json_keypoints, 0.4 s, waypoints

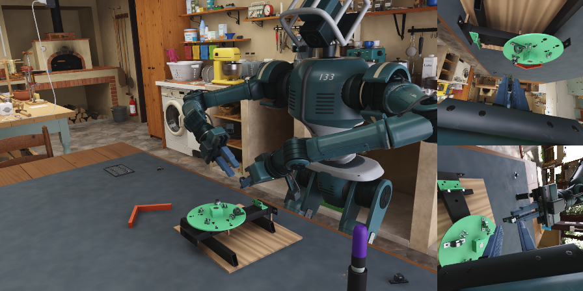R 433 -36 219, 0 83 -56, 0 56 83, 30. L 435 33 194, -1 -81 -58, 99 -7 8, 10. Base. Camera 1096 737 584, -60 -75 -28, -77 63 -5
{"right": {"points": [433.3, -134.8, 286.7, 432.9, -49.8, 198.4, 433.1, -21.6, 239.8]}, "left": {"points": [435.7, 130.4, 263.3, 449.7, 31.7, 194.9, 420.3, 33.7, 192.5]}, "base": [0.0, 0.0, 0.000]}

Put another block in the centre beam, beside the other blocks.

{"right": {"points": [433.2, -134.9, 286.8, 432.8, -50.0, 198.4, 433.0, -21.7, 239.8]}, "left": {"points": [440.3, 124.4, 262.9, 449.4, 25.0, 195.5, 429.4, 25.3, 195.4]}, "base": [0.0, -0.2, 0.000]}
